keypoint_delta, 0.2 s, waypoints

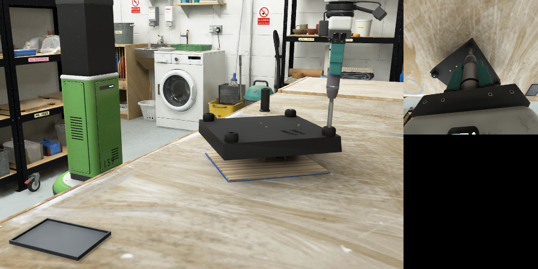R 325 106 1029, -2 100 0, -21 -1 -98, 31. Base. Camera 375, 0 26 97, 100 0 0

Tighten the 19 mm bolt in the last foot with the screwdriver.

R500503500495501471508501532
